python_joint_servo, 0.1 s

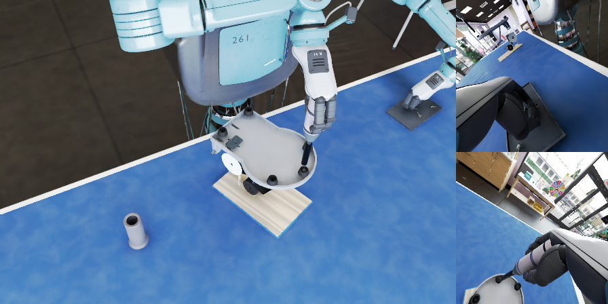R joints 126 22 -94 102 79 -96 98, 516 -75 367, 2 1 -100, 94 -34 2, 27, tips 8 28 124, 25 69 125, 6 71 126. L joints 10 64 -12 78 103 -85 -91, 336 451 -1, -17 -3 -98, -15 99 0, 0, tips 18 -40 105, 19 -54 107, 6 -45 63. Torso joints 271. Base. Camera 963 -477 980, -56 28 -78, 44 90 0
right.servo_j([2.206, 0.379, -1.634, 1.789, 1.370, -1.683, 1.711])
right.gripper.move(0.027)
right.move_thumb(0.008, 0.028, 0.124)
right.move_index(0.025, 0.069, 0.125)
right.move_middle(0.006, 0.071, 0.126)
left.servo_j([0.179, 1.111, -0.209, 1.356, 1.805, -1.480, -1.587])
left.gripper.move(0.000)
left.move_thumb(0.018, -0.040, 0.105)
left.move_index(0.019, -0.054, 0.107)
left.move_middle(0.006, -0.045, 0.063)
torso.move(0.271)
base.move(0.000, 0.000, 0.000)

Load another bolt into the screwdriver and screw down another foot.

right.servo_j([2.208, 0.378, -1.633, 1.788, 1.372, -1.685, 1.710])
right.gripper.move(0.012)
right.move_thumb(0.011, 0.045, 0.119)
right.move_index(0.023, 0.062, 0.123)
right.move_middle(0.006, 0.062, 0.122)
left.servo_j([0.164, 1.133, -0.192, 1.385, 1.820, -1.483, -1.568])
left.move_thumb(0.018, -0.043, 0.103)
left.move_index(0.019, -0.052, 0.106)
